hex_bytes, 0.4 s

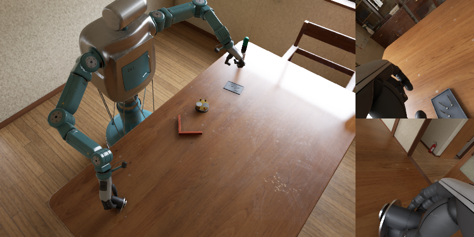R -278 1195 460, 18 98 -3, -16 0 -99, 30, tips 15 23 124, 24 69 125, 6 68 125. L 347 1098 1250, 0 100 0, -93 0 36, 26, tips 16 -18 107, 16 -75 107, 6 -44 74. Base. Camera 2031, 1 79 61, 100 -1 0

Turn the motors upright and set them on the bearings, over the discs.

89B81D7F483D642544D72800800800800800800800800800800800800800800800B95800800800800800800800800800800800800
